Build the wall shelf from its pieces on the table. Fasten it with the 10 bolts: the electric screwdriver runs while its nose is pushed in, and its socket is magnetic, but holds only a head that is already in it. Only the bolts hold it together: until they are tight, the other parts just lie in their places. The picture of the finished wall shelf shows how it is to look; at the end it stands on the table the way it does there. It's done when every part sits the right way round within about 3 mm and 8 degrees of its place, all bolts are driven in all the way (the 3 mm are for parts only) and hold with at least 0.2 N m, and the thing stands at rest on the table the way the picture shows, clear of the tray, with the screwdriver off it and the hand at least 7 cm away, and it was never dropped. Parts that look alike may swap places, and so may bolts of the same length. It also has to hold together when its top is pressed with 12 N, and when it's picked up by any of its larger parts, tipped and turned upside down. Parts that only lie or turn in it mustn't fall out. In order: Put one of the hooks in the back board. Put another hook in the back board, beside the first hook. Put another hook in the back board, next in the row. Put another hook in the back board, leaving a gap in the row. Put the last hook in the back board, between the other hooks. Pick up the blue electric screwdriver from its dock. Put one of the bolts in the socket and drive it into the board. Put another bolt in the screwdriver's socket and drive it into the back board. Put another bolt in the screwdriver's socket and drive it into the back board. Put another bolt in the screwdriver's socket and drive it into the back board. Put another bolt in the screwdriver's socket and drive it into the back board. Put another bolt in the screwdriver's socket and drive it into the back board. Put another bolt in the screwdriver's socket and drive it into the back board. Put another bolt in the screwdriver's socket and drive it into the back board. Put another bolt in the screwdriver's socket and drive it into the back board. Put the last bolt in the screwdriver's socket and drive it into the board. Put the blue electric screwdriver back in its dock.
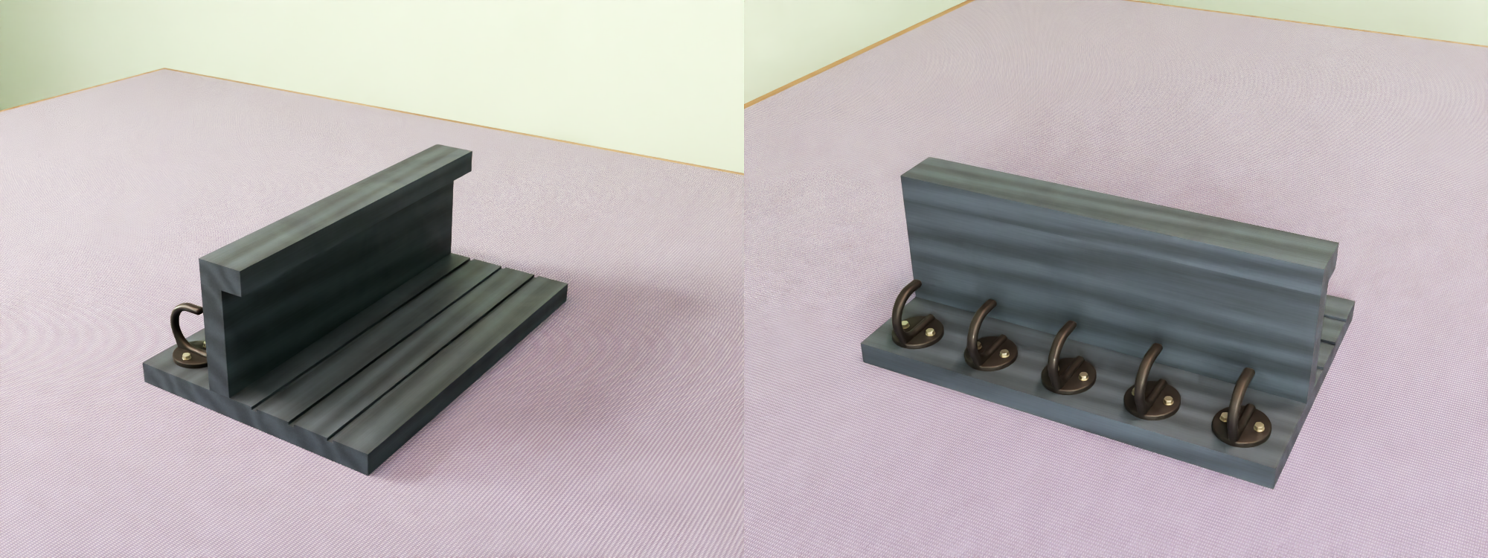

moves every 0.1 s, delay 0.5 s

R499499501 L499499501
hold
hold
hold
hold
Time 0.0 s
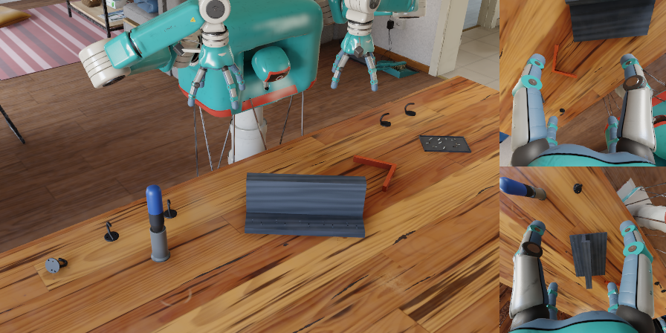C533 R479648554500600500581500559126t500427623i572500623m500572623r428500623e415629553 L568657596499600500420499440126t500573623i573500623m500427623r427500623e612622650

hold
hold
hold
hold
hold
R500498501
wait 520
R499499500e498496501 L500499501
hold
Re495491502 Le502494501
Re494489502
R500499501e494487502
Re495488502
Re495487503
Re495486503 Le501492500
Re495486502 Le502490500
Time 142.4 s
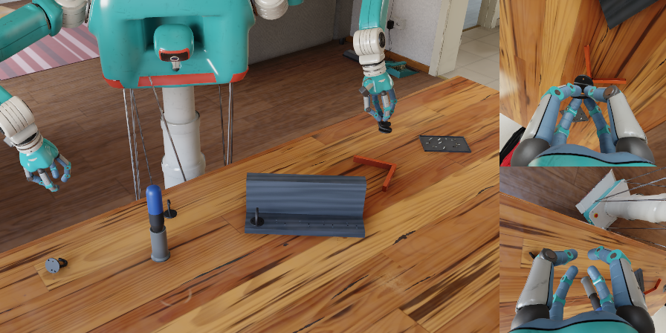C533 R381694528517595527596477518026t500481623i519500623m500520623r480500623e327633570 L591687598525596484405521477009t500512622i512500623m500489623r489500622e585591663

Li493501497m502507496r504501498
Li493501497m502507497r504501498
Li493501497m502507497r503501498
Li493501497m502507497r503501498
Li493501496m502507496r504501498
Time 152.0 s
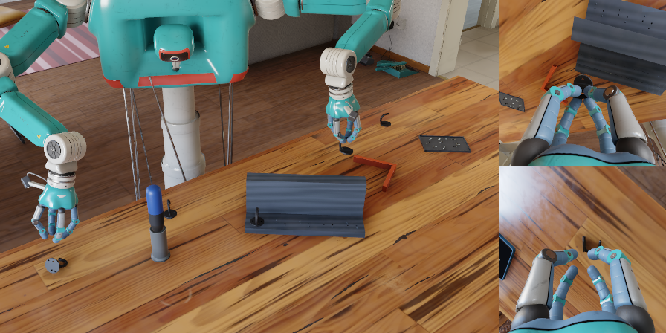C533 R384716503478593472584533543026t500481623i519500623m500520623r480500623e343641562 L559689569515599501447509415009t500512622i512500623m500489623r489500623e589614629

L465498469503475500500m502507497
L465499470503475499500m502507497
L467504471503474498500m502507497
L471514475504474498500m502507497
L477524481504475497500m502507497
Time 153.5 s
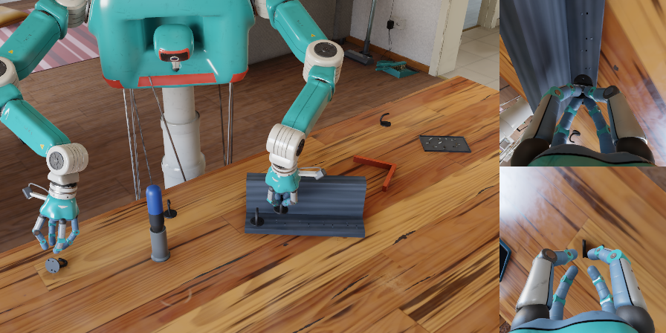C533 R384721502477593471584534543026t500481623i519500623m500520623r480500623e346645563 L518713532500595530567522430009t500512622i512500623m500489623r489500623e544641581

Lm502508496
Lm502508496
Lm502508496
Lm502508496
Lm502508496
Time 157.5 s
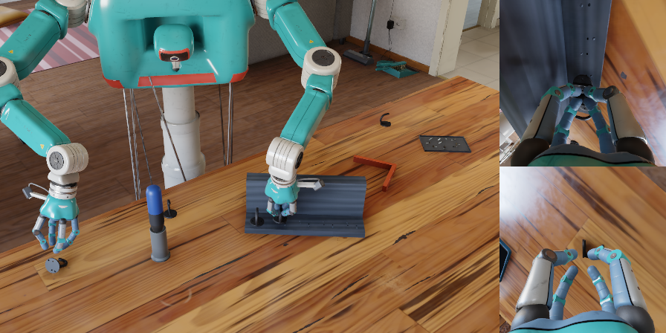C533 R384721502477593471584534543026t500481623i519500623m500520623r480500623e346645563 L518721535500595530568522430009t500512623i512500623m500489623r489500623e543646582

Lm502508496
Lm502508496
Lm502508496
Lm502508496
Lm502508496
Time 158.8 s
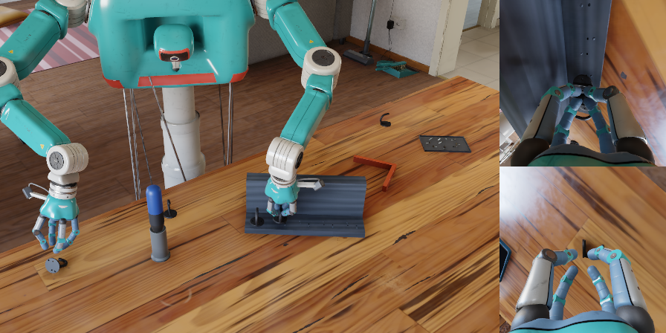C533 R384721502477593471584534543026t500481623i519500623m500520623r480500623e346645563 L518721535500595530568522430009t500512623i512500623m500489623r489500623e543646582

Lm502508496
Lm502508496
Lm502508496r504499498
L500499501498500500500m502507497
L499502502494500499500m502507497
L499503502492500498500m502508496r503499498
L500502502494501498500i494499497m502508496r503499498
L500501501496500498500i494499497m502508496r503499498
L500500500i494499497m502508496
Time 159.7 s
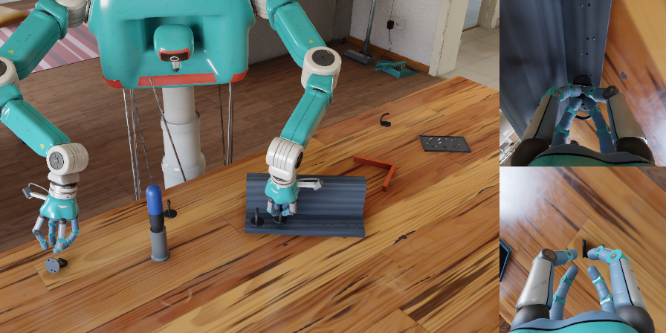C533 R384721502477593471584534543026t500481623i519500623m500520623r480500623e346645563 L518721535500595530568522430009t500512623i512500623m500489623r489500623e543646582

L501500501i494499497m502508496
Li494499497m502508496r503499499
L500498501i494499497m502507497r503499499
Li494499497m502507497r503499499
Li494499497m502507496
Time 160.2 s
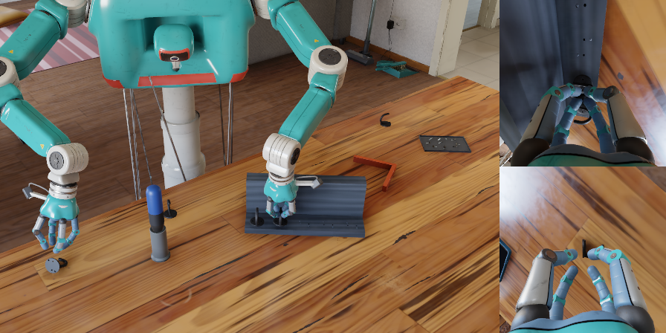C533 R384721502477593471584534543026t500481623i519500623m500520623r480500623e346645563 L518723535503598520568513428009t500511623i512500623m500489623r489500622e548646585

Li494499497m502508496
Li494499497m502508496
Li494499497m502507496
Li494499497m502507497r503499499
Li494499497m502507497r503499499
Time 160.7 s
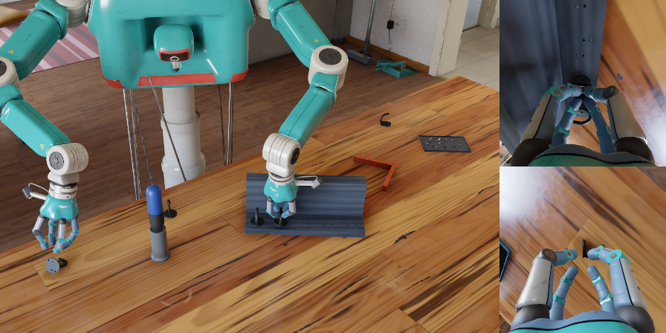C533 R384721502477593471584534543026t500481623i519500623m500520623r480500623e346645563 L518723535503598520568512428009t500511623i512500623m500489623r489500622e548646585

Li494499497m502507497r503499499
Li494499497m502507496r503499498
Li494499497m502507496r503499498
Li494499497m503507496r503499498
Li494499497m503507497r503499499
Li494499497m502507497r503499499
Lt500497498i494499497m502507497r503499499
Li494499498m502507497r503499499
Li494499497m502507496r503499498
Li494499497m503507496r503499498
Li493499497m503507497r503499499
Li494499497m502507497r503499499
Li494499497m502507497r503499499
Li494499497m502507496r503499498
Li494499497m502507496r503499498
Li494499498m502507497r503499499
Li494499497m502507497r503499499
Li493499497m502507497r503499499
Li493499497m502507497r503499499
L500499501i493499497m502507497r503499499
Li493499497m502507497r503499499
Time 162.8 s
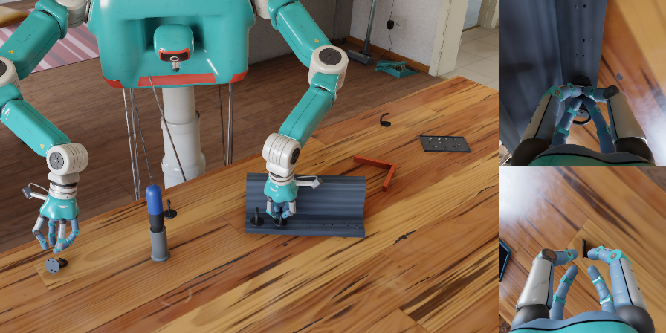C533 R384721502477593471584534543026t500481623i519500623m500520623r480500623e346645563 L518723535503598520568512428008t500511622i512500623m500489623r489500623e548646585

Li493499497m502507497r503499499
Li493499497m502507497r503499499
L500498502498500500500i493499497m502507497r503499499
L500497502497499499500i493499497m502507496r503499498
L500498502i493499497m502508496r503499498
Li493499497m502508496r503499498
L500500501i493499496m502507496r503499498
L500500501i493499497m502507497r503499499
L500500501i493499497m502507497r503499499
Li493499497m502507497r503499499
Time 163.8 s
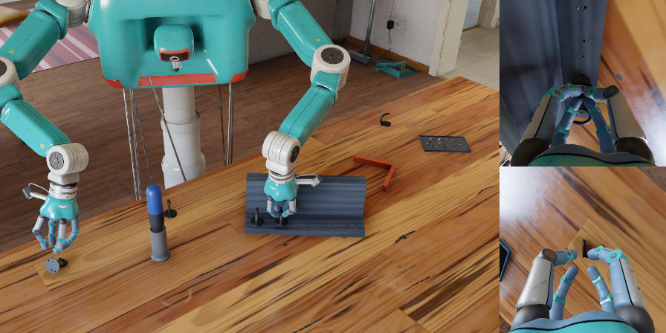C533 R384721502477593471584534543026t500481623i519500623m500520623r480500623e346645563 L518723535504598517569510428008t500511622i512500623m500489623r490500623e550646585

L500498501i493499496m502507496r503499498
Li493499496m502507496r503499498
Li493499496m502508496r503499498
Li493499497m502508497r503499499
Li493499497m502508497r503499499
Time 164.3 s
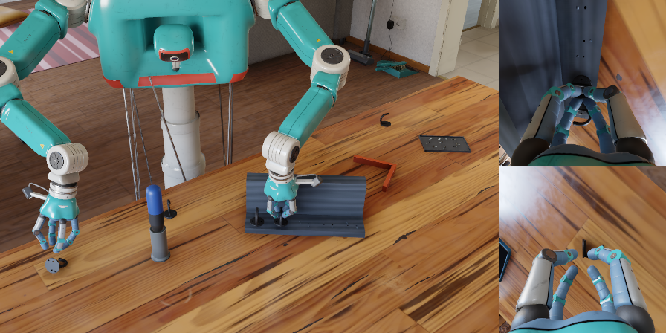C533 R384721502477593471584534543026t500481623i519500623m500520623r480500623e346645563 L518723535504598517569510428008t500511622i512500623m500489623r490500623e550646585

Li493499497m502508496r503499499
Lt501498499i493499497m502508496r503498499
Li493498497m502508496r503498499
Li493498496m502508496r503498498
Li493498496m502508496r503498498
Li493498497m502508496r503498499
Li493498497m502508496r502498499
Li493498497m502508496r502498499
Li493498497m502508496r503498499
Li493498497m502508496r503498499
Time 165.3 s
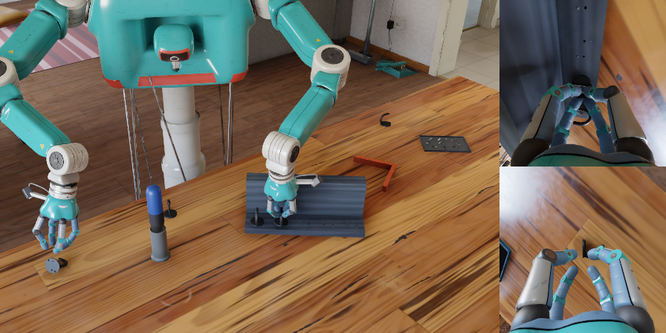C533 R384721502477593471584534543026t500481623i519500623m500520623r480500623e346645563 L519723535504598517569510428008t500511622i512500623m500490623r490500622e550646585

Li493498497m502508496r503498499
Li493498497m502508496r502498499
Li493498497m502508496r502498499
Li493498496m502508496r502498499
Li492498496m502508496r503498499
Li493498496m502508496r503498499
Li493498497m502508496r503498499
Lt500499500i493498497m502508496r503498499
Li493498497m502508496r503498499
Li492498496m502508496r502498498
Li492498496m502508496r502498498
Li492498496m502508496r502498499
Li493498496m502508496r502498499
Li493498496m502508496r502498499
L500499501499500501500i493498497m502508496r503498499
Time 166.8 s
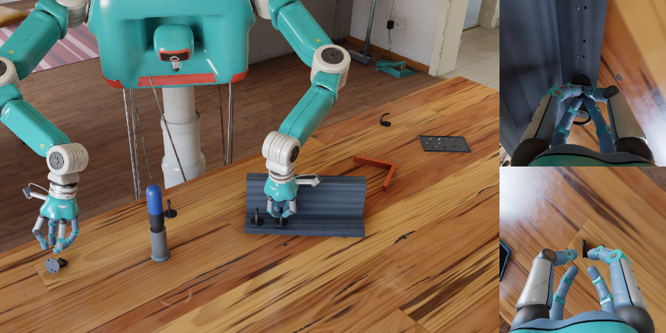C533 R384721502477593471584534543026t500481623i519500623m500520623r480500623e346645563 L518723535504598517569510428009t500512623i512500623m500490623r490500623e550646585

L499499501499499502500i493498497m502508496r502498499
L500499501499499502500t500498499i493498497m502508496r502498499
Li493498496m502508496r502498499
L500500501i493498496m502508496r502498499
L500501501i493498497m502508496r502498499
L500498501i493498497m502508496r502498499
Li493498497m502508496r502498499
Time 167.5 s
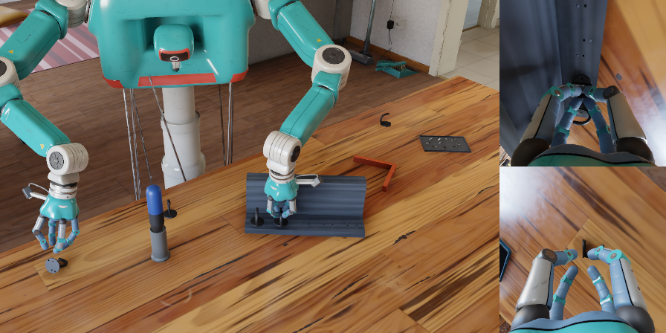C533 R384721502477593471584534543026t500481623i519500623m500520623r480500623e346645563 L518723535502599516569510429009t500512623i512500623m500490623r490500622e550646586

Li493498497m502508496r502498499
Li493498497m502508496r502498499
Li493498497m502508496r502498499
Li493498496m502508495r502498499
Li493498496m502508495r502498499
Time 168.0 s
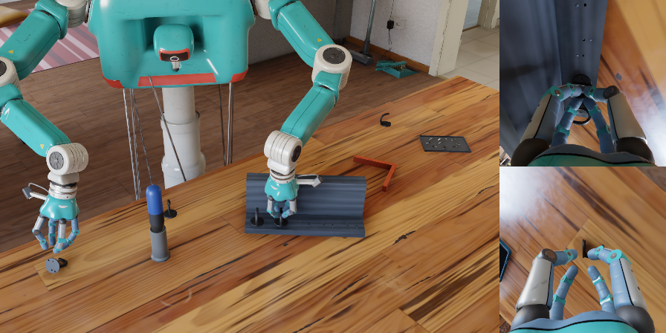C533 R384721502477593471584534543026t500481623i519500623m500520623r480500623e346645563 L518723535501599516569510429008t500511622i512500623m500490623r490500622e551646586

Li493498497m502508496r502498499
Li493498497m502508496r502498499
Li493498497m502508496r502498499
Li493498496m502508496r502498499
Li493498496m502508496r502498499
Li493498497m502508496r502498499
Li493498497m502508496r502498499
Li493498497m502508496r502498499
Li493498497m502508496r502498499
Li493498497m502508496r502498499
Li493498496m502508496r502498499
Li493498496m502508496r502498499
Li493498496m502508496r502498499
Li493498497m502508496r502498499
Li493498497m502508496r502498499
Li493498497m502508496r502498499
Li493498497m502508496r502498499
Li493498497m502508496r502498499
Li493498497m502508496r502498499
Li493498496m502508496r502498499
Li493498496m502508496r502498499
Li493498496m502508496r502498499
Li493498497m502508496r502498499
L500498501499499501500i493498497m502508496r502498499
L500498500499499502500i493498497m502508496r502498499
L500498500499500502500i493498497m502508496r502498499
L499499501i493498497m502508496r502498499
L499500501i493498497m502508496r502498499
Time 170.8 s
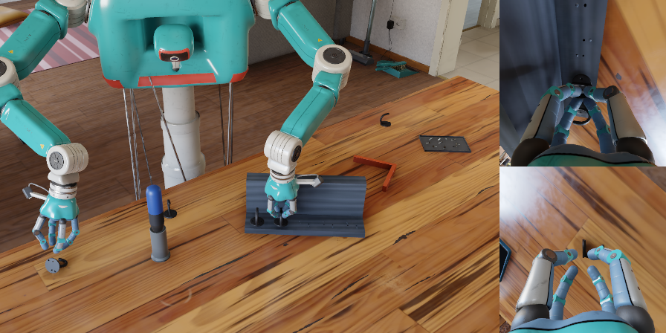C533 R384721502477593471584534543026t500481623i519500623m500520623r480500623e346645563 L518723535501599516569510429008t500511622i512500623m500489623r489500622e551646586

Li493498497m502508496r502498499
L500500501i493498497m502508496r502498499
L500501501i493498497m502508496r502498499
Li493498497m502508496r502498499
L500498501i493498497m502508496r502498499
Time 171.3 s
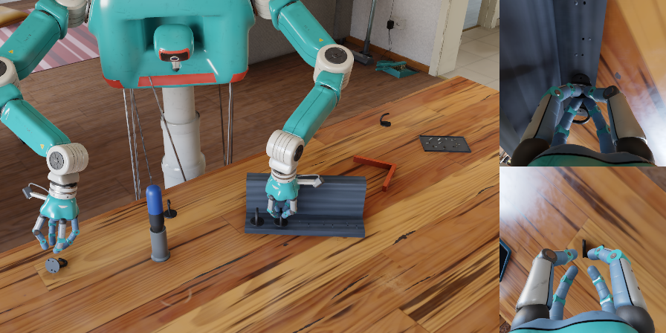C533 R384721502477593471584534543026t500481623i519500623m500520623r480500623e346645563 L518723535499599515569511429008t500511622i512500623m500489623r490500622e552646587

Li493498497m502508496r502498499
Li493498497m502508496r502498499
Li493498497m502508496r502498499
Li493498497m502508496r502498499
Li493498496m502508496r502498499
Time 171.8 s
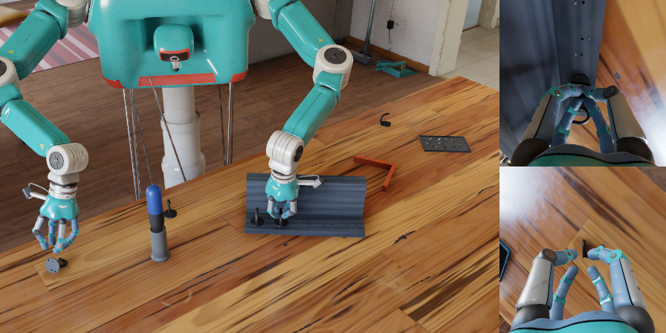C533 R384721502477593471584534543026t500481623i519500623m500520623r480500623e346645563 L518724535499599515569511429008t500511622i512500623m500489623r489500622e552647587

Li493498496m502508496r502498499
Li493498497m502508496r502498499
Li493498497m502508496r502498499
Li493498497m502508496r502498499
Li493498497m502508496r502498499
Li493498497m502508496r502498499
Li493498497m502508496r502498499
Li493498497m502508496r502498499
Li493498497m502508496r502498499
Li493498497m502508496r502498499
Li493498497m502508496r502498499
Li493498497m502508496r502498499
Li493498496m502508496r502498499
Li493498496m502508496r502498499
Li493498497m502508496r502498499
Li493498497m502508496r502498499
Li493498497m502508496r502498499
Li493498497m502508496r502498499
Li493498497m502508496r502498499
Li493498497m502508496r502498499
Li493498497m502508496r502498499
Li493498497m502508496r502498499
Li493498497m502508496r502498499
Li496499498m501504498r501499499
Lt500501500i499500500m500501500r501500500
Lt500502500i502500500m500499500r498500500
Lt500503500i503500500m500497500r497500500
Lt500504500i504500500m500496500r495500500
Lt500505500i506500500m500492499r493500500
Lt500505501i506500500r494500501
Li503500500m500495500
hold
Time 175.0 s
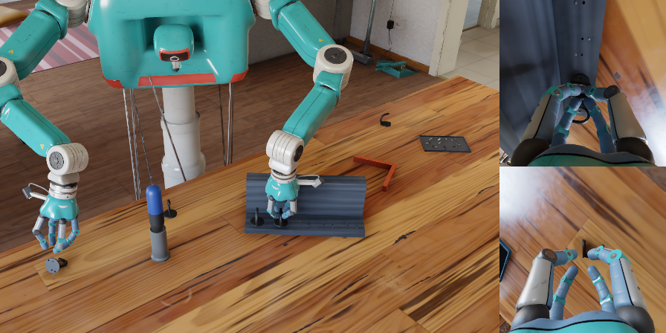C533 R384721502477593471584534543026t500481623i519500623m500520623r480500623e346645563 L518724535499599515569511429011t500513622i513500623m500488624r489500622e552646587

hold
Lr499500500
hold
hold
hold
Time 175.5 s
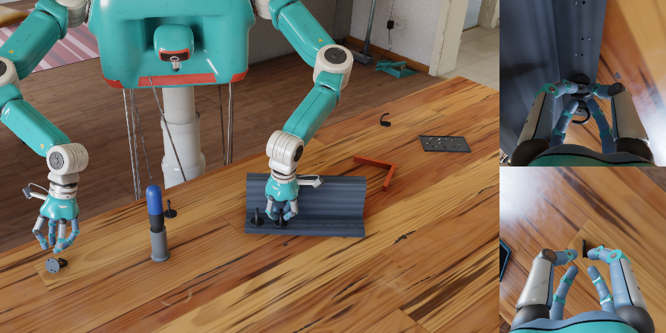C533 R384721502477593471584534543026t500481623i519500623m500520623r480500623e346645563 L518724535499599515569511429026t500519623i520500623m500480623r481500623e552646587

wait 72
R499504499
R498510497500499500500
R498513496
R497512496499499500500
R497510497
R498506499
R499503500
R499502500
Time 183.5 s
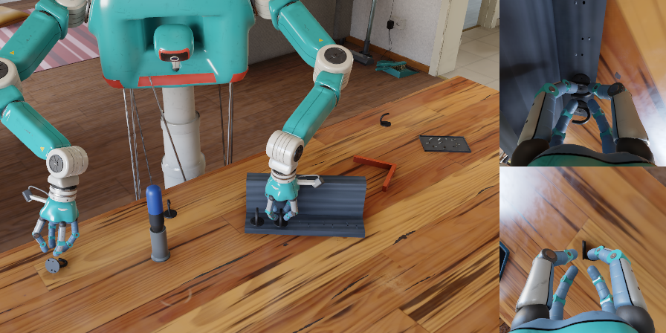C533 R383724501477593471583534543026t500481623i519500623m500520623r480500623e347646563 L518724535499599515569511429026t500519623i520500623m500480623r481500623e552646587

R499502500
R499502500
hold
hold
hold
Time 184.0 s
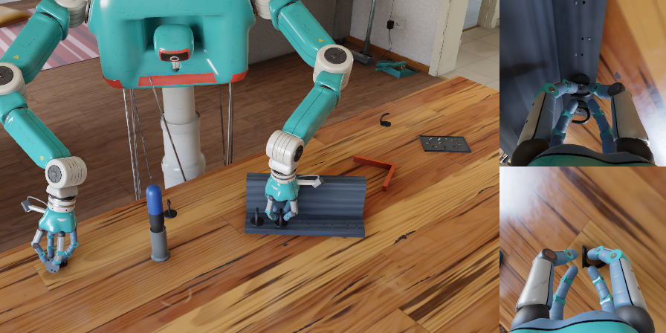C533 R382729499478593470583534544026t500481623i519500623m500520623r480500623e349649563 L518724535499599515569511429026t500519623i520500623m500480623r481500623e552646587

hold
hold
hold
hold
hold
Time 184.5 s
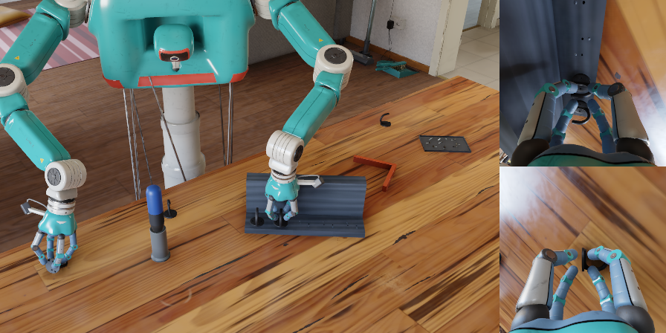C533 R382730499478593470583534544026t500481623i519500623m500520623r480500623e350650563 L518724535499599515569511429026t500519623i520500623m500480623r481500623e552646587

Rt500504500i496500500m500495500r504500500
hold
Rt500504500i496500500m500495500r504500500
Rt500504500i496500500m500495500r505500500
Rt500504500i496500500m500495500r505500500
Rt500504500i496500500m500495500r505500500
Rt500504500i495500500m500495500r505500500
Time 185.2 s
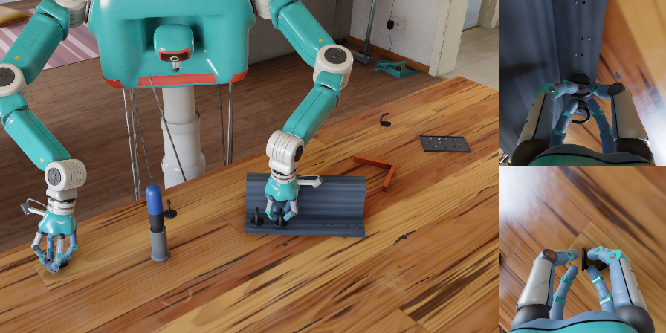C533 R382730499478593470583534544022t500482623i518500623m500518623r482500623e350650563 L518724535499599515569511429026t500519623i520500623m500480623r481500623e552646587

Rt500504500i495500500m500494500r505500500
Rt500504500i495500500m500498500r505500500
Rt500503498i495500497m500494497r506500497
Rt500508495i487500492m500485491r514500491
Rt500514491i479500486m500478485r521500485
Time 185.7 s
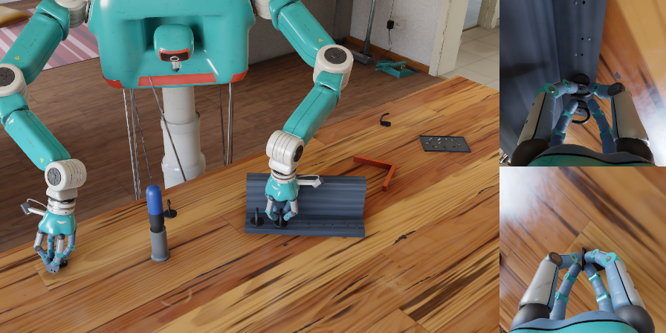C533 R382730499478593470583534544009t500488623i512500623m500511623r488500623e350649563 L518724535499599515569511429026t500519623i520500623m500480623r481500623e552646587

Rt500514491i479500486m500478484r521500485
hold
hold
hold
Rt500512492
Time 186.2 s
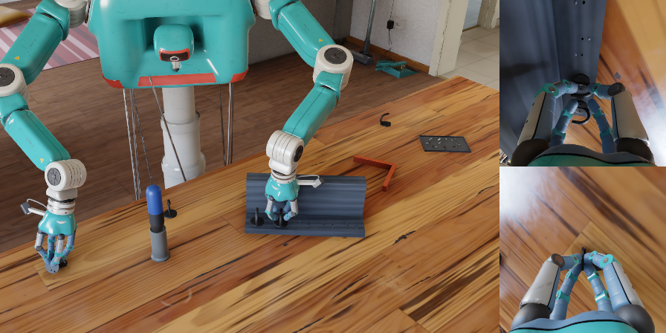C533 R382730499478593470583534544004t500491622i509500623m500508623r491500623e350650563 L518724535499599515569511429026t500519623i520500623m500480623r481500623e552647587

hold
hold
hold
Rr520500487
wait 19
Ri480500486
hold
hold
hold
hold
hold
hold
hold
hold
hold
Rt500512493
hold
hold
hold
hold
hold
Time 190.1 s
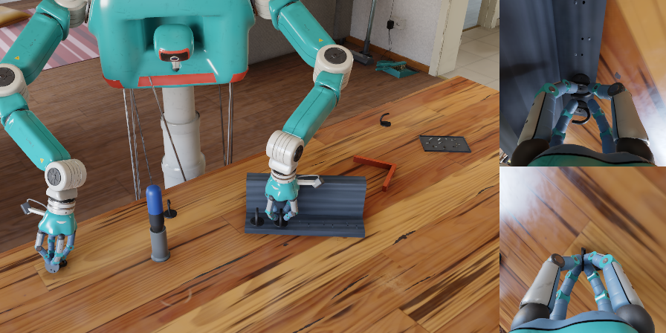C533 R382730499478593470583534544002t500492622i508500622m500508623r492500622e350650563 L518724535499599515569511429026t500519623i520500623m500480623r481500623e552646587

hold
hold
Rt500512492
hold
hold
hold
hold
hold
hold
hold
hold
hold
hold
hold
hold
Rt500512493
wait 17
Rr519500487
hold
hold
hold
hold
hold
hold
R500496501 L500497501
R500489501 L500491500
R500480501 L499484499
R502474503500501498500 L498481499
R507474507500503495500t500512492 L497480499
R516479515501507488500 L495479499501500501500
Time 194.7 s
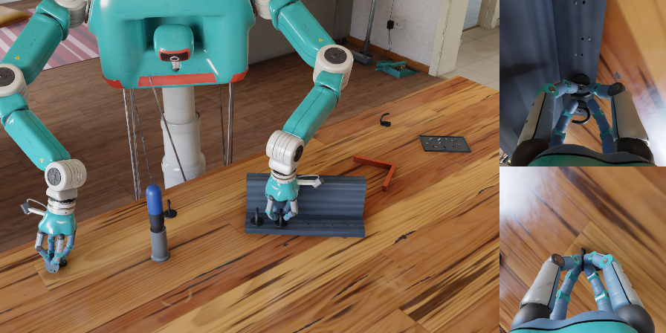C533 R382730499478593470583534544002t500492622i508500622m500508623r492500622e350650563 L518724535499599515569511429026t500519623i520500623m500480623r481500623e552646587

R524484522503510482500 L490478500501499503500
R531487527504513477500 L485479502501499504500
R536489529506515474500m499479485 L481479503501499505500
R538490529508516473500i481500487m499479485 L476479506502498506500
R538491528510516474500t500512493m499479485e491511511 L472480509502498507500
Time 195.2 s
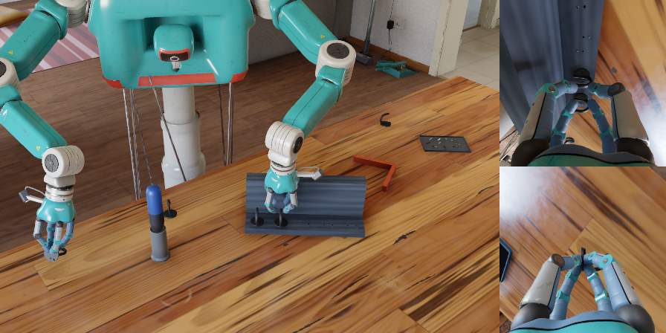C533 R383721500480593470585531542002t500492622i508500622m500508623r492500622e345645563 L518716534499599515569511429026t500519623i520500623m500480623r481500623e553643586

R538491530512516474500m499479485 L470481509502498507500
R538490532513515475500m499479485 L470480508502498508500
R537489531515514476500m499479485 L470479509502498508500
R537488530517513476500m499479485 L471479509502498507500
R537488530518512477500m499479485 L472478508502498507500
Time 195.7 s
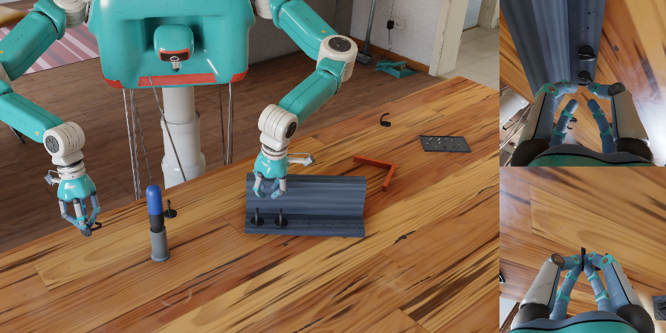C533 R402714514516597479597488519002t500492622i508500622m500508622r492500622e337648568 L508705535491598517570519431026t500519623i520500623m500480623r481500623e553639585

R538489530519511477500m499479485 L473477508502498508500
R537490529521511478500m499479485 L473478508502498508500
R537490529522509479500m499479485 L472479508503498507500
R534490526521507481500m499479485 L471480508503498507500
R529492523520505484500m499479485 L473483508502498507500
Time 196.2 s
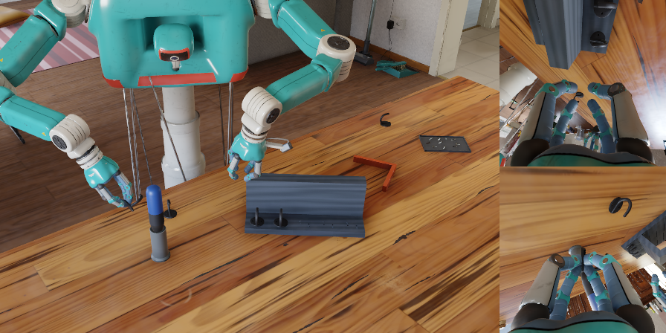C533 R423709531555583494581445483002t500492622i508500622m500508622r492500622e335657575 L492695540477595520569531434026t500519623i520500623m500480623r481500623e551638584

R522494519516503488500t500512492m499479485 L478490507501499506500
R515496513510502492500m499479485 L482497506501499504500
R508497507505501496500m499479485 L485503506
Rm499479485 L487507505501500501500
Rm499479485 L491508504500500501500
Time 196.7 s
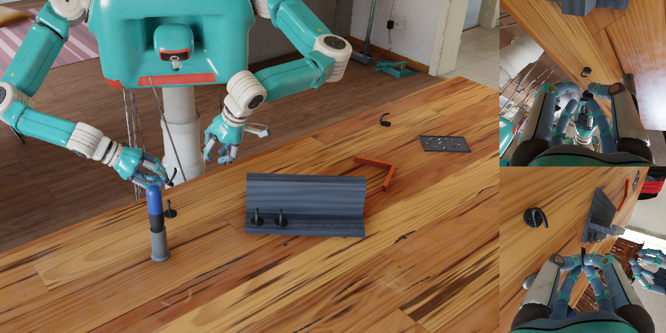C533 R444703546584554509549433444002t500492622i508500622m500507622r492500622e340671583 L476684544463590523566543439026t500519623i520500623m500480623r481500623e548638581

Rm499479485 L494508503
Rm499479485 L497504502
Rm499479485
Rm499479485 L500498501
Rm499479485
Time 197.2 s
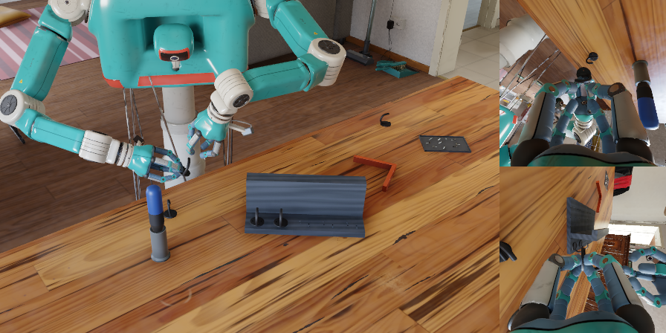C533 R451702552590540514538438431002t500492622i508500622m500507622r492500622e345677587 L466684547457587524564549441026t500519623i520500623m500480623r481500623e544640580

Rm499479485
Rm499479485
Rm499479485
Rm499479485
Rm499479485
Rm499479485
Rm499479485
Rm499479485
Rm499479485
Rm499479485
Rm499479485
Rm499479485
Ri482500488m499479485
Rm499479485
Rm499479485
Rm499479485
Rm499479485
Rm499479485
Rm499479485
Rm499479485
Rm498479485
Rm498479485
Rm498479485
Rm498479485
Rm498479485 L497504502501501500500
Rm498479485r520500487 L493510503502501501500
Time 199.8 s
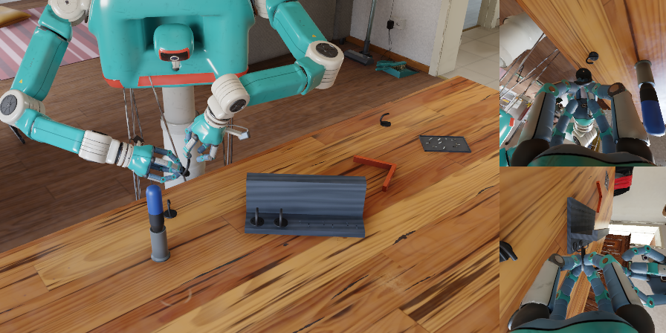C533 R451702552590541514538438432002t500492622i508500622m500507622r492500622e345677587 L464686547457587524564549441026t500519623i520500623m500480623r481500623e543641580

Rm498479485 L491513504503501501500
Rm498479485 L490512505502501500500
Rm498479485 L492510505501501500500
Rm498479485 L495507504
Rm498479485 L498504502
Rm498479485 L498502501
Rm498479485 L498501501
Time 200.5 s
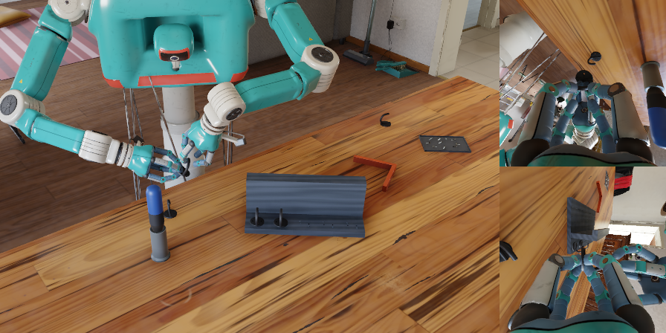C533 R451702552590541514538438432002t500492622i508500622m500508622r492500622e345677587 L461691549456586528563551441026t500519623i520500623m500480623r481500623e541644580

Rm498479485 L499500502
Rm498479485
Rm498479485 L500499501
Rm498479485
Rm498479485
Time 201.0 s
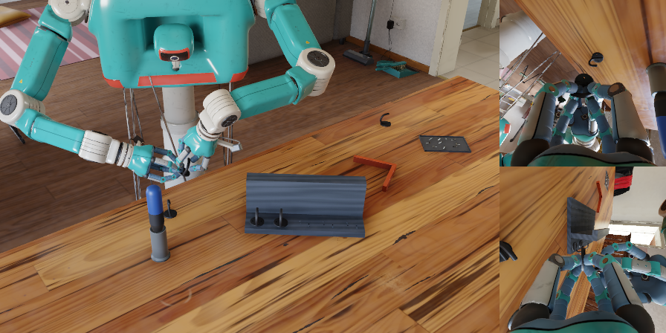C533 R451702552590541514538438432002t500492622i508500622m500508622r492500622e345677587 L459695550456585528562552441026t500519623i520500623m500480623r481500623e538646580

Rm498479485
Rm498479485
Rm498479485
Rt499512493m498478485 Lt500498500i499500500m500502500r502500500
Rt499512493m498478485 Lt500495500i495500500m500505500r505500500
Rt499512493m498478485 Lt500495500
Rm498479484 Lt500495500i495500500m500505500r505500500
Rt499512492m498479484 Lt500500499i495500500m500505500r505500500
Rt499512492m498479484 Li495500500m500505500r505500500
Rt499512492m498479485 Li499500500m500506500r505500500
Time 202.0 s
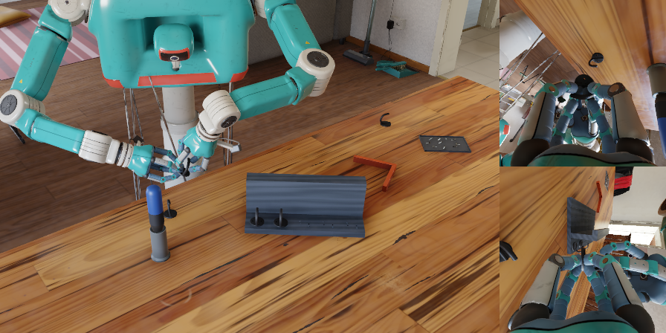C533 R451702552590541514538438432002t500492622i508500622m500507622r492500622e345677587 L459696550456585528562551441025t500519623i519500623m500480623r481500623e538647580

R500499501m498479485 Lm500506499r506500499
Rm498479485 Lm500506499r501500499
Rt499512493m498479485 Li497500499m500503499r502500499
Rt499512493m498479485r520500486 Lt500497499i491500496m500505497r506500497
Rt499512493m498479485 Lt500496498i490500495m500506496r508500496
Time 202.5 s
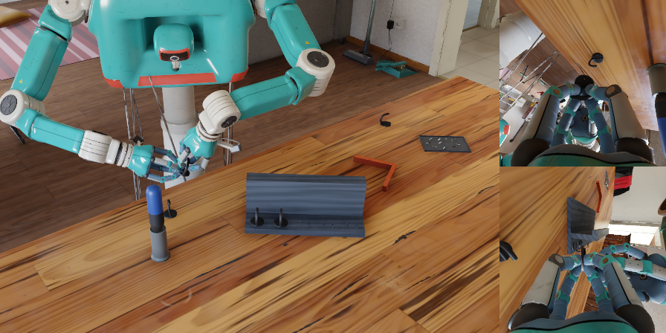C533 R451702552590541514538438432002t500492622i508500622m500508622r492500622e345677587 L459696550456585528562551441015t500515623i514500624m500487623r488500623e538647580

Rt499512492m498479485 Li491500496
Rt499512492m498479485
Rt499512492m498479485
Rm498479485
Rm498479485
Rt499512493m498479485
Rt499512493m498479485
Rm498479485
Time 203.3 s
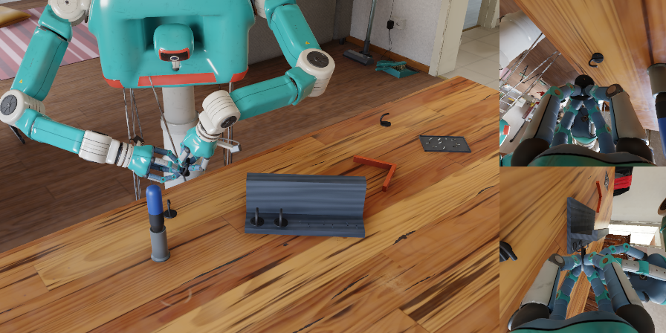C533 R451702552590540514538438432002t500492622i508500622m500508622r492500622e345677587 L459696550456585528562551441009t500515622i513500623m500492623r491500623e538647580

Rt499512492m498479485
Rt499512492m498479485
Rt499512492m498479485
Rm498479485
Rm498479485
Rt499512493m498479485
Rt499512493m498479485 Lt500498499i495500498m500503498r504500498
Rm498479485 Lt500499500i499500500m500501500r501500500
Rt499512492m497479485 Lt500501500i501500500m500499500r499500500
Rt499512492m497479485 Lt500502500i501500500m500499500r498500500
Rt499512492m497479485
Rm497479485 Li500500499
Rm497479485
Rm497479485 Lm500500499
Rm497479485 Lt500498500
Rm497479485 L500497500t500497500
Rm497479485 Lt500497500
Rm497479485 L500497501i498500499
Rm497479485 L500497501t500497499
Rm497479485 Lm500501500
Rm497479485
